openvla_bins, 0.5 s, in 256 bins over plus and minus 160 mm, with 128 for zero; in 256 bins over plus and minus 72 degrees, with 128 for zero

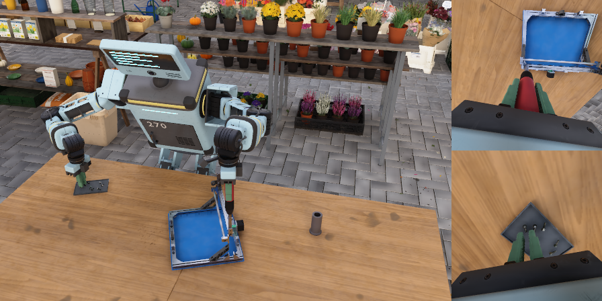R -643 145 1979, 1 84 54, 41 -49 77, 11. L 10 144 1480, 1 87 50, 2 -50 87, 31. Base. Camera 1190, -2 -85 -53

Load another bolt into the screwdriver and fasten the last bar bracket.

128 128 128 128 128 128 25 125 128 131 128 128 128 0 128 128 128
